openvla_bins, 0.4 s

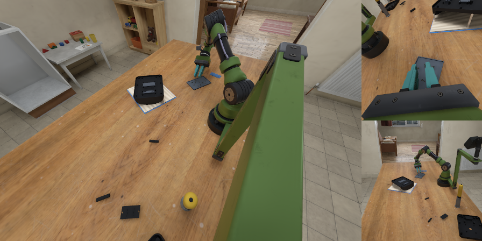R 113 -303 809, -34 94 4, -85 -32 42, 22. Camera 537, 0 -59 -81

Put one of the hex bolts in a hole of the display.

124 131 135 116 78 113 59
